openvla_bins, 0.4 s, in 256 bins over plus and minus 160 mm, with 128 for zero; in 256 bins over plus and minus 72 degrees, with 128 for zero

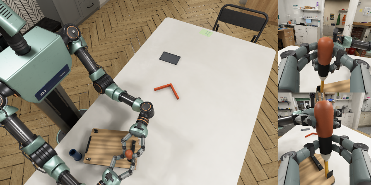R -49 311 862, 66 -63 41, 75 52 -40, 22, tips 0 -18 143, 12 21 146, -12 21 146. L -42 275 827, -36 78 -51, -93 -29 21, 27, tips 0 24 145, 12 -21 145, -12 -21 145. Base. Camera 1088, -5 -56 -83

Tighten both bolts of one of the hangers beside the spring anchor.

128 125 123 128 128 128 16 128 128 128 128 128 128 128 128 128 128 125 123 128 128 128 26 128 128 128 128 128 128 128 128 128 128 128 128
